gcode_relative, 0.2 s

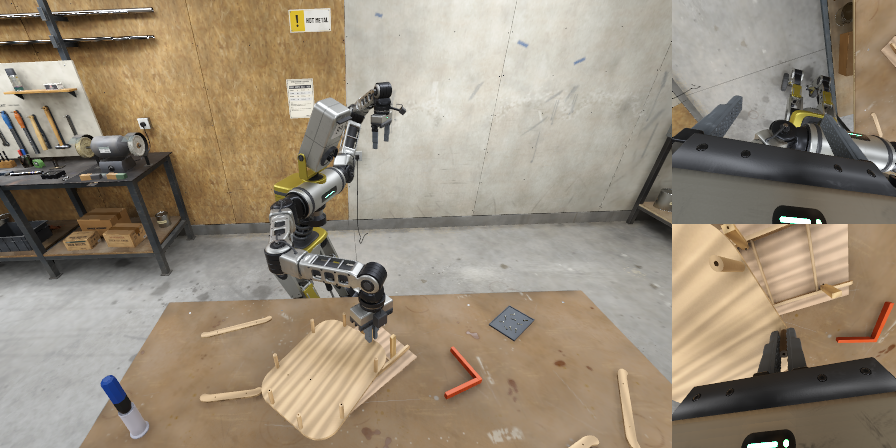R 518 -456 219, 1 0 -100, 43 91 1, 10. L 226 256 537, 0 -1 -100, 0 -100 1, 110. Base. Camera 765 -1018 944, -45 73 -51, 86 51 -4

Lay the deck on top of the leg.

T1 G91 G1 X9.6 Y40.2 Z6.9 A-0.1 B-0.1 C-4.2 S0.0
